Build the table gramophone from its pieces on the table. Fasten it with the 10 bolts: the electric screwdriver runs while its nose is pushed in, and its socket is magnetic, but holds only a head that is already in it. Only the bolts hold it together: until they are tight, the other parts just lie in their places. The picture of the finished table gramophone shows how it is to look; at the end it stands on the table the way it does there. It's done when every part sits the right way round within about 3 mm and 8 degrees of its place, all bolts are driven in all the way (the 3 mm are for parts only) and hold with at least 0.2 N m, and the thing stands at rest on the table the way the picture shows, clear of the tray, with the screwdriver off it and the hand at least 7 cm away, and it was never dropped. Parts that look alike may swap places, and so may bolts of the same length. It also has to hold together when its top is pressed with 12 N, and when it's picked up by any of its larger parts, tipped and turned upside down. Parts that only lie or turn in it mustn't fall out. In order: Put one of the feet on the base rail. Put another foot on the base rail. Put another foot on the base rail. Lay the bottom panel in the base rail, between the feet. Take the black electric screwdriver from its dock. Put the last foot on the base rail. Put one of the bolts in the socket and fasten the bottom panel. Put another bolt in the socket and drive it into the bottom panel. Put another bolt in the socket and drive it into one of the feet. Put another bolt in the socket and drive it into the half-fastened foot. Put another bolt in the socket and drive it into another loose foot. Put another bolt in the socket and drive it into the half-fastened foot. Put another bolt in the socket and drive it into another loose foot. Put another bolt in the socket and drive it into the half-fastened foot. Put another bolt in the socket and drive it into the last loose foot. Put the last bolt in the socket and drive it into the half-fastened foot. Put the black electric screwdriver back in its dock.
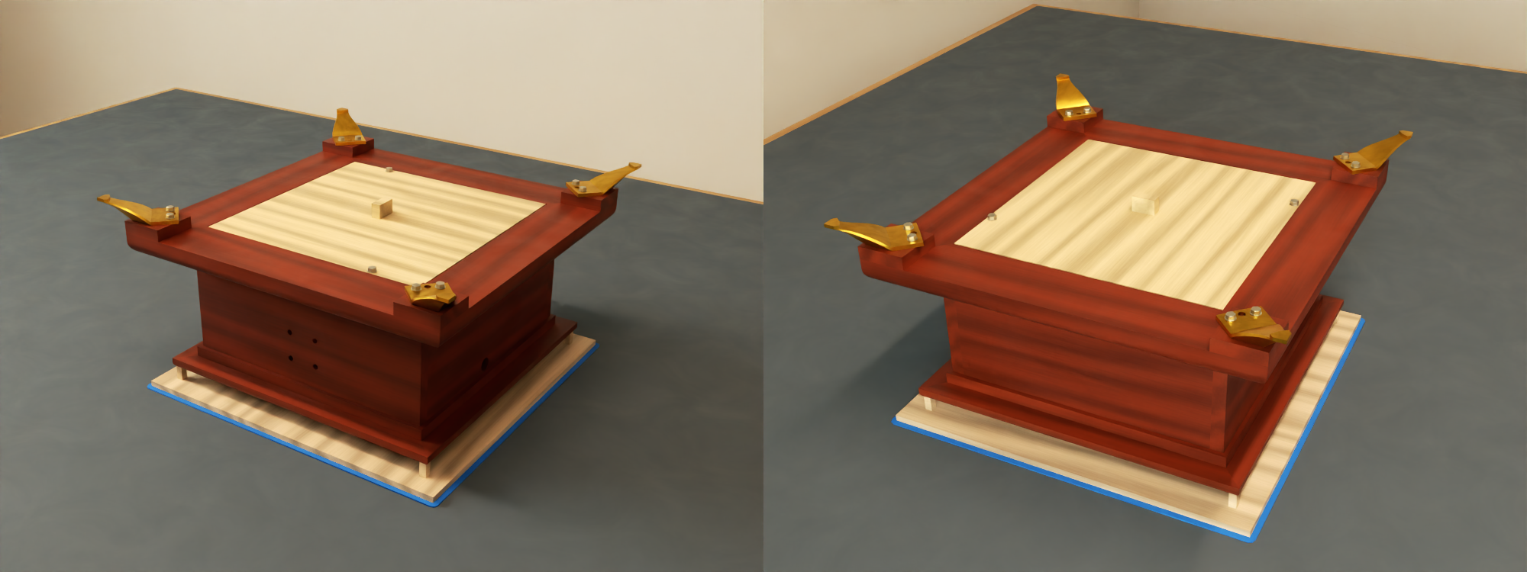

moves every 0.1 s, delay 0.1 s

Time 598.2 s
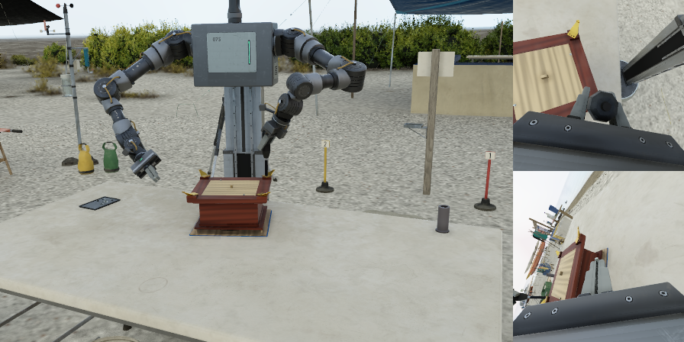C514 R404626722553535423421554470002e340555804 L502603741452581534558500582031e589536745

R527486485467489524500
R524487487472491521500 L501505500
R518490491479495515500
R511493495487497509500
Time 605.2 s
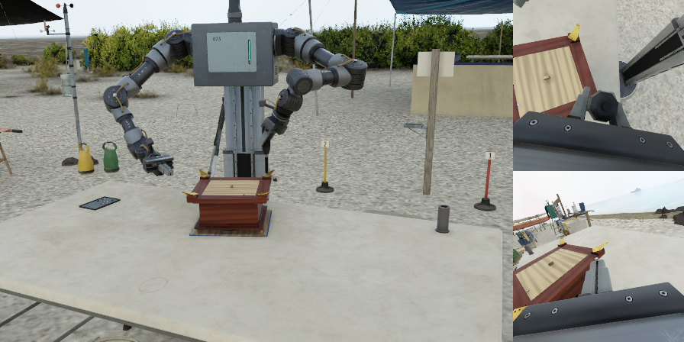C514 R416620715556516419418500443002e349560798 L503599741453581534558500582031e589534744

L493476499500497500500e500487495
L484470497500496500500
L469472492500495500500
L457481489500494500500
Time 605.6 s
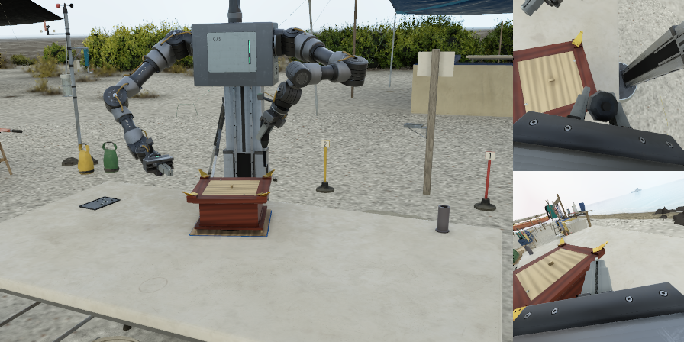C514 R416620715556516419418500443002e349560798 L499590740451582532554500584031e587529741

L448488485500493500500
L443492484500493500500
L442494483499493500500
L443495484499493500500
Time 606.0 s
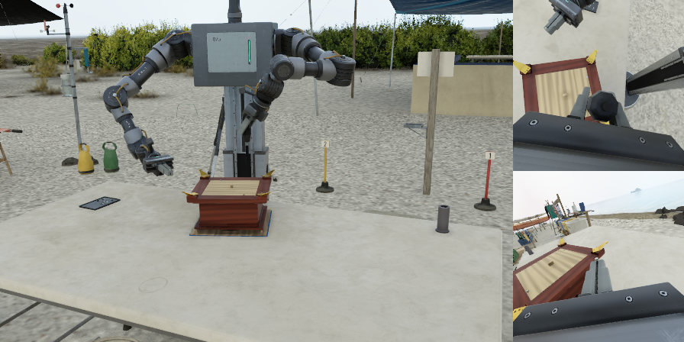C514 R416620715556516419418500443002e349560798 L478585735449582527546499589031e569530733

L442496484499492500500
L441497484500492500500
L441497484499493500500e447494490
L442495484499493500500
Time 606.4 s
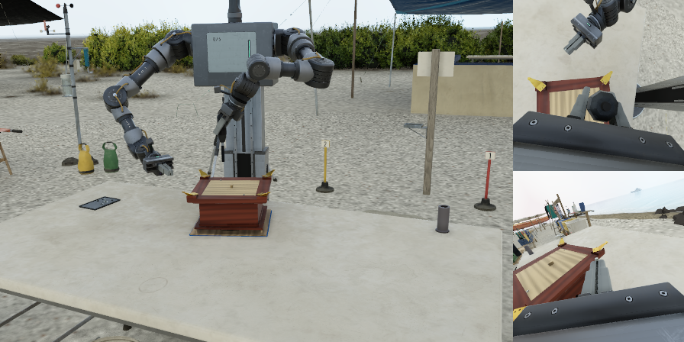C514 R416620715556516419418500443002e349560798 L454584728447582522537499593031e547530728

L442495482499493500500
L443496482500493501500
L445498483500493501500
L448498484499493501500
